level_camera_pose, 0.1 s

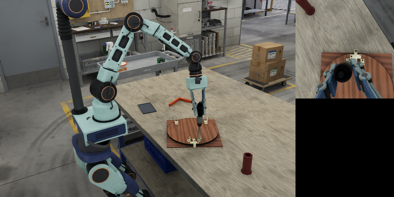R 230 684 1306, 7 95 -30, -98 0 -22, 30. Base. Camera 1635, -3 41 91, 100 6 0
R557671576507595470402500478030 B500500500

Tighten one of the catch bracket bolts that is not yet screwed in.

R557671576507595470402500478015
